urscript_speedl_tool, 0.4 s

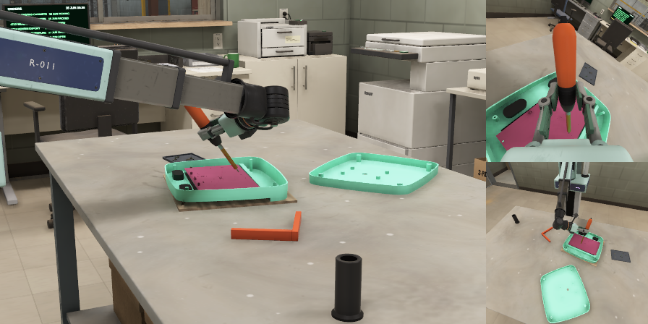R -84 317 1661, -64 35 68, 54 -43 72, 30. Base. Camera 473, 0 23 97, 100 1 0

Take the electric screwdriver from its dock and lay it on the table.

speedl(in_tool([0.025, -0.034, 0.164, 0.57, -0.24, -0.86]), a=5)
rq_move(255)
set_base([0.000, 0.000, 0.000])
